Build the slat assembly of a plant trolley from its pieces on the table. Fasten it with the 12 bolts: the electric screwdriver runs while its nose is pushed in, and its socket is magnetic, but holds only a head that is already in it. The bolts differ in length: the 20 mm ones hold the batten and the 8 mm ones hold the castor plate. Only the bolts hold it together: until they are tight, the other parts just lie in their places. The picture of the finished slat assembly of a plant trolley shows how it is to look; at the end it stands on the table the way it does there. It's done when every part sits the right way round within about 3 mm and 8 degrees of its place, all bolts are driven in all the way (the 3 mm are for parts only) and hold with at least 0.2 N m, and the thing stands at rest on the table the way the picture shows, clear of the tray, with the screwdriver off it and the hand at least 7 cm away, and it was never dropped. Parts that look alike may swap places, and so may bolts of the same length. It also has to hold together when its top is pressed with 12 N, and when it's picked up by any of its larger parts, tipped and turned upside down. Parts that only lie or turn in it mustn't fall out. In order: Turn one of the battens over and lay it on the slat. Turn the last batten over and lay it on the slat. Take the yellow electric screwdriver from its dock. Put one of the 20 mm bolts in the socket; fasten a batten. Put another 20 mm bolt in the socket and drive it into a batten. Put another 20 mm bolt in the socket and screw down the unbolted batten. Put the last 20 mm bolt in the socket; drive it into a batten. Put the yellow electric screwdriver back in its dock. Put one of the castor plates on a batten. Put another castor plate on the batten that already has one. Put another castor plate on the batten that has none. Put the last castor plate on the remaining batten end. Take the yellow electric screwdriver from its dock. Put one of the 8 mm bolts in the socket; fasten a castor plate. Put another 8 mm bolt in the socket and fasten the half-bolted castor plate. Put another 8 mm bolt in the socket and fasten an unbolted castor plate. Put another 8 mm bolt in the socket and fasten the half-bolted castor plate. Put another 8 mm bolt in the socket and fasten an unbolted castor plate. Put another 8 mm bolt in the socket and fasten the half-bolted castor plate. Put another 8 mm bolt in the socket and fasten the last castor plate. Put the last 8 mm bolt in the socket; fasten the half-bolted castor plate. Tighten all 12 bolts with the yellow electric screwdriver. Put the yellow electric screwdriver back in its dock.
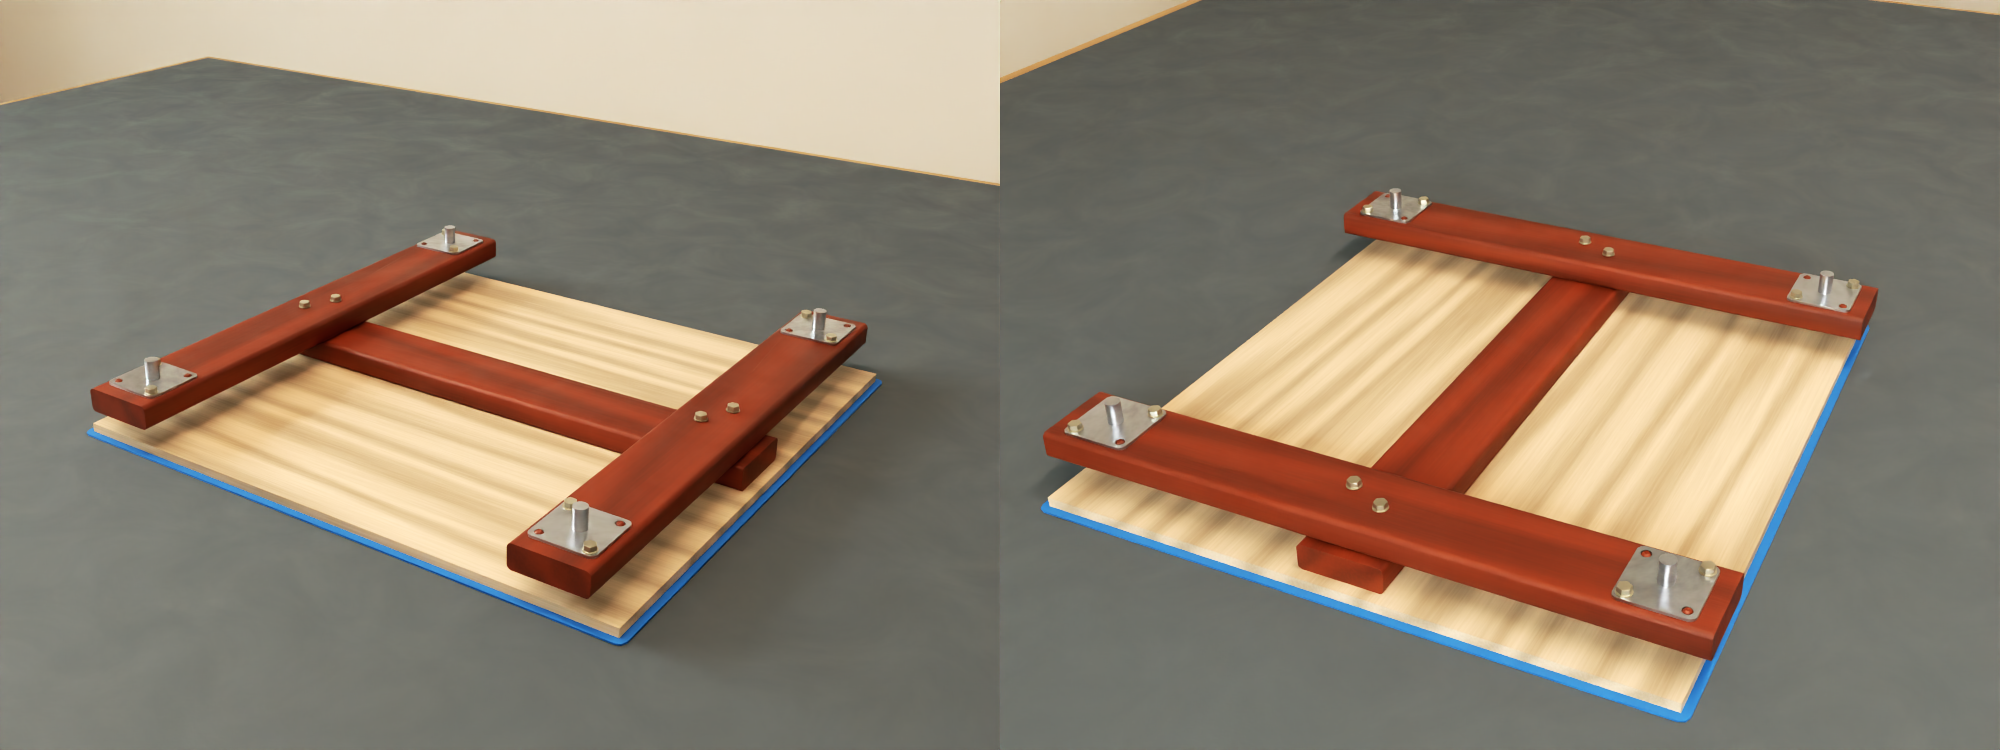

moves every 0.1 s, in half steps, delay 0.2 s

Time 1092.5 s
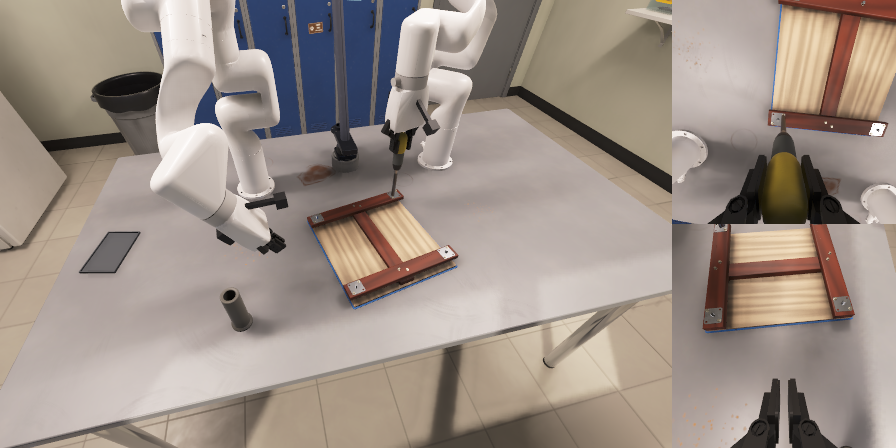C545 R464634369551584517530501405008e431524447 L543610434498600499413498451034e609529517

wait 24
L500500500
hold
L500502500
L501504498
L501504498
L498502499
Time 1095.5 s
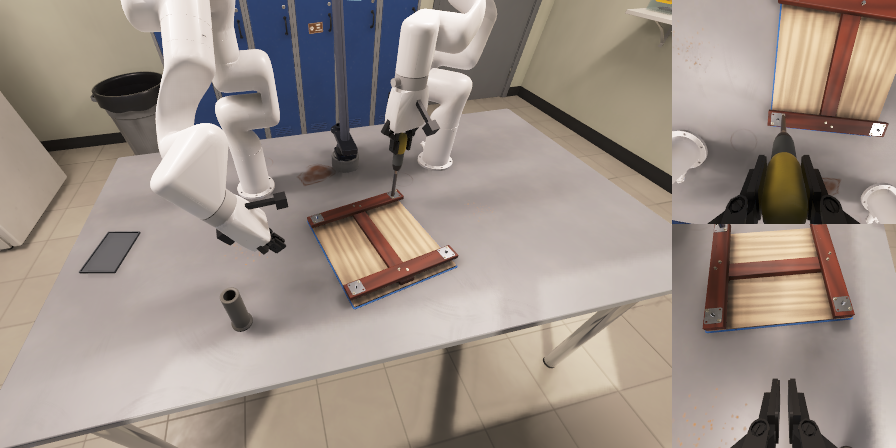C545 R464634369551584517530501405008e431524447 L543611434498600499413498451034e609529517

hold
L498500499
L501500498
L502500499
